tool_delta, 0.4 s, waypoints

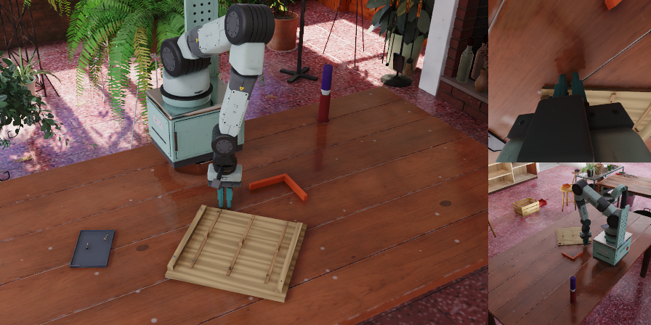R -40 1046 1431, 0 100 7, 100 0 -5, 13. Camera 1068, 1 54 84, 100 -2 0

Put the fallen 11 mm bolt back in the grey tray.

R499500511500500500500
